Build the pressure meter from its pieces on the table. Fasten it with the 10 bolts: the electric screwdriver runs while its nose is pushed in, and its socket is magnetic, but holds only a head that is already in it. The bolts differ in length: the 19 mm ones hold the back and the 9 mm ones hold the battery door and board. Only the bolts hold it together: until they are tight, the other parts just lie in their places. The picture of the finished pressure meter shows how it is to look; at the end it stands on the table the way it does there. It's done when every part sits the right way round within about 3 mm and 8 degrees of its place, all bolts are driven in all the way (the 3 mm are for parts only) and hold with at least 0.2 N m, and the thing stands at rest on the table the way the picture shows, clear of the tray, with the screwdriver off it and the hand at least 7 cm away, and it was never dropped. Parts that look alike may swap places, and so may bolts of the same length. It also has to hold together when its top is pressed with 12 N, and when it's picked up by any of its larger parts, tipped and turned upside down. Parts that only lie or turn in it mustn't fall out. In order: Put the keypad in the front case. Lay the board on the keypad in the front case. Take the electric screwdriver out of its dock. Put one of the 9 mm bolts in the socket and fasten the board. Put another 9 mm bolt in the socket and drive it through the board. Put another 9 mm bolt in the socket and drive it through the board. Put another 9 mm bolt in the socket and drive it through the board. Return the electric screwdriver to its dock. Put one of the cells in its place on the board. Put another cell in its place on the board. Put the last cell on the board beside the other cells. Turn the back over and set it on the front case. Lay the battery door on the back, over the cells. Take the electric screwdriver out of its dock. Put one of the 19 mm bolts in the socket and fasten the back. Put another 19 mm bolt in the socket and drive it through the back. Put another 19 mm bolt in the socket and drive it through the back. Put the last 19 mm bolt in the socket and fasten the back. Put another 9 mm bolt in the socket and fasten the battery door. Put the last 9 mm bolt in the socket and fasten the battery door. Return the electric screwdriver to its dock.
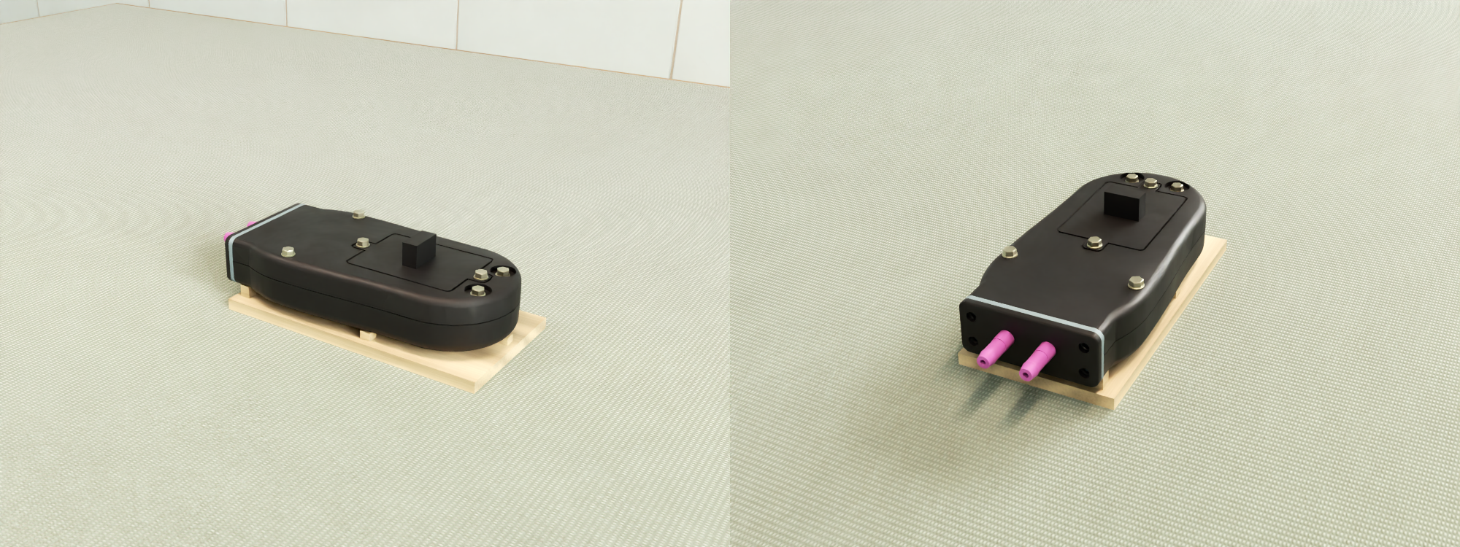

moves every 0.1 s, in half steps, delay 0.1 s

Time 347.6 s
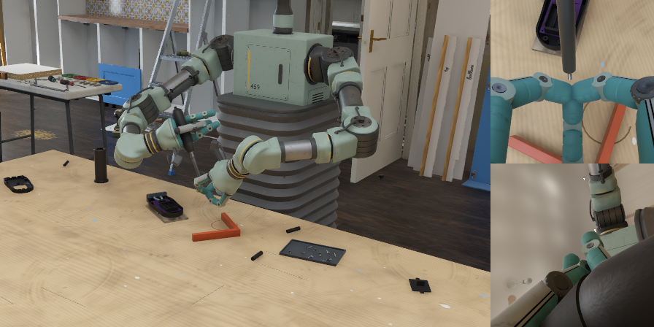C517 R477604681592462506508535594026t500525636i512512656m481510657e421612747 L476650663447564556541462583000t500508632i506496632m494497632e575603649

Rt502511491i501496499m503494498
Rt502510491i502496498
Rt502510491
Rt502510491i503496498
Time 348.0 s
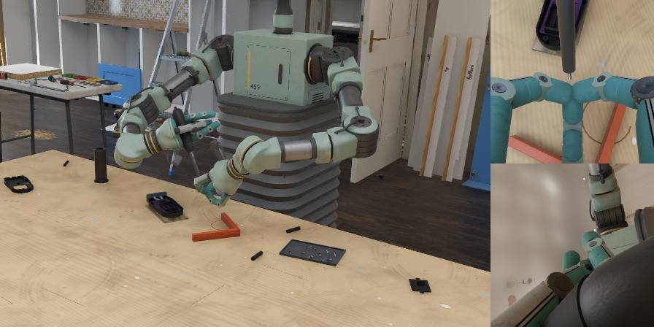C517 R477604681593462506508535593023t500527635i511511654m486507655e421612747 L476650663447564556541462583000t500508632i506496632m494497632e575603649

Rt502509492i504498499
Rt502508493i506500500
Rt502508493i503498500
Rt502508493i507501502
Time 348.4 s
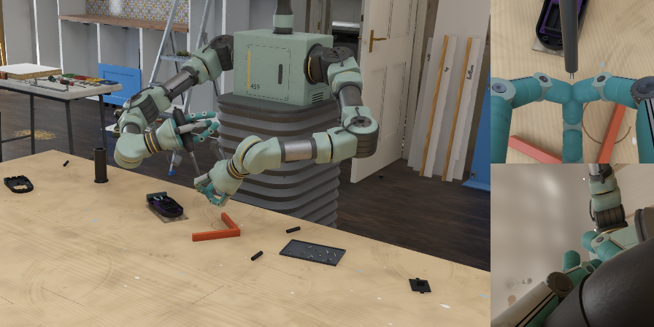C517 R477604681593462506508535593025t500527635i514512653m486507655e421612747 L476650663447564556541462583000t500508632i506496632m494497632e575603649

Rt502508493i500498501
Rt502508493
Rt502508493
Rt502508493i498497500
Rt502508493m499497500
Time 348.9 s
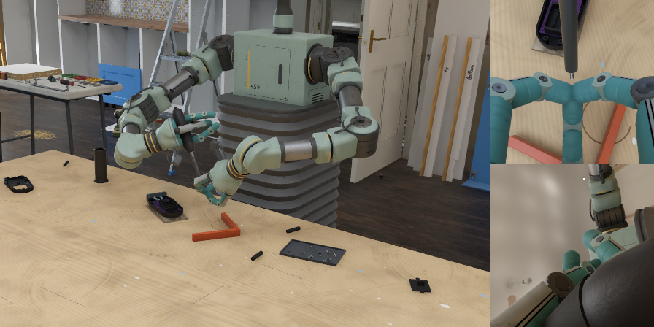C517 R477604681593462506508535593025t500527635i513512655m486507655e421612747 L476650663447564556541462583000t500508632i506496632m494497632e575603649

Rt502508493i501499501
Rt502508493i500498500m499497500
Rt502508493m499497500
Rt502508493i497496499
Rt502508493i499497500
Rt502508493i499497500
Rt502508493i497496499
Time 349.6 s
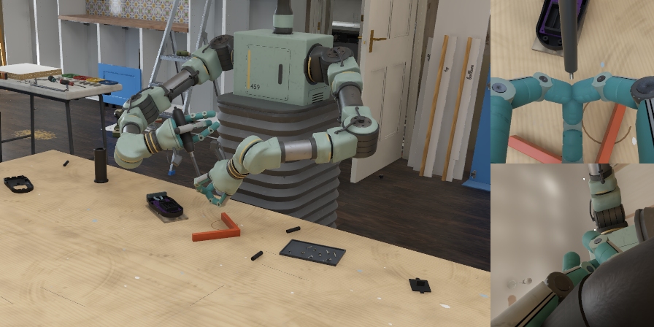C517 R477604681593462506508535593026t500527635i512512655m484508656e421612747 L476650663447564556541462583000t500508632i506496632m494497632e575603649

Rt502508493i497496499
Rt502508493
Rt502508493
Rt502508493
Rt502508493m501496499
Rt502508493
Rt502508493
Rt502508493m500496500
Rt502508493m500496500
Rt502508493i499496500
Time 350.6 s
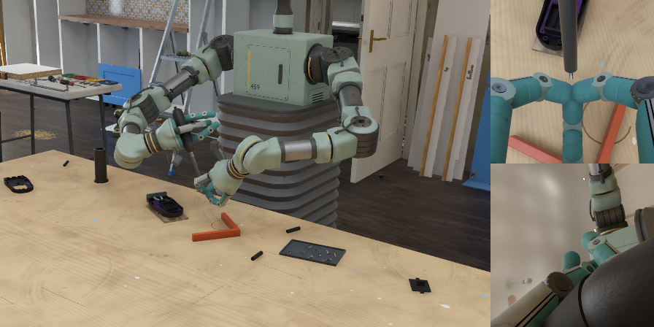C517 R477604681593462506508535593025t500527635i512512655m484508656e421612747 L476650663447564556541462583000t500508632i506496632m494497632e575603649

R499492506t502508493
R496484513501502504500t502508493i499496500
R498486521500504510500t502508493 L504496499t500495496i493505494
R503500528500506520500t502508493i500497500 L514496489502500498500t500498498i497502497m503501497
R510522533500510529500t502509493i500497500 L516500487505498493500t500503500i502499500m498498500
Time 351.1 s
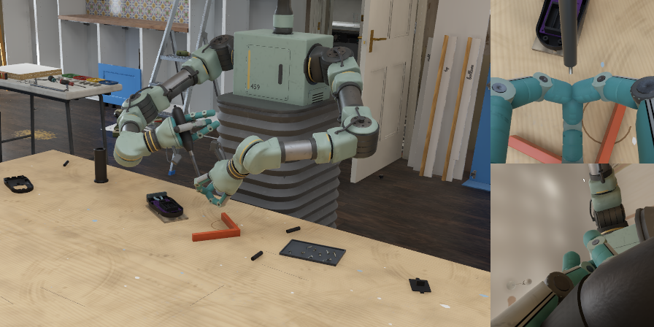C517 R477603683594466504508535593027t500527635i515514656m484508656e418611750 L476650663447564556541461583000t500508632i506496632m494497632e575602649

R518540537499512537500t502509493i499496499 L507506495511494486500t500504501i505498501m496497501
R520550541500516543500t502510491i497495499 L494514509518490478500i504498501
R521552543501516547500t502510491i498495499 L480522522525486471500
R521554543501518547500t502510491i497495499 L473526528528486466500t500501500
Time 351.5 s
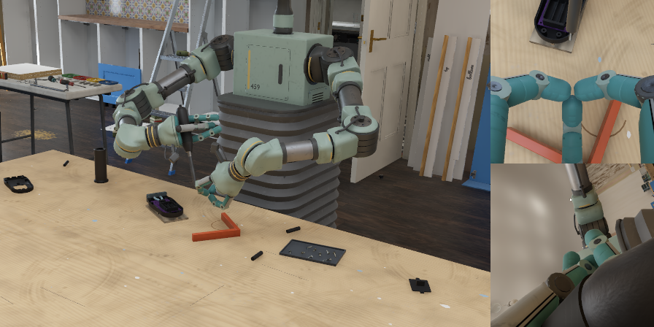C517 R479609687598482499508536593026t500525637i515514656m484508656e411609759 L477651662450564558536454581006t500511633i510494633m490494632e573603649

R521554543501516547500t502510492 L470528532530484464500
R520560541501516545500t502509492i497494499 L470526532530484464500
R518568537500514541500t502510491 L472526532528484464500
R514572530500510531500t502510491 L472526532528484466500
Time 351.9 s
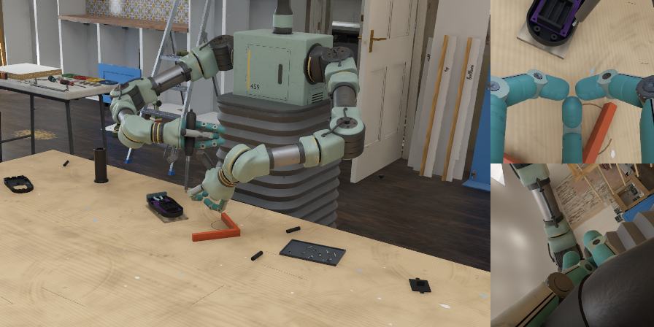C517 R482619693599505490507537593025t500526636i513513656m484508656e405605767 L473656667457563565519436575007t500512633i510494633m490494633e563604650

R508566519500506520500t502509492i499495499 L472526534526486468500
R504556509t502509493 L472528536523488473500
R503546504t502508493e507514495 L474526536517492480500
R502534502t502510491 L476524535510494488500
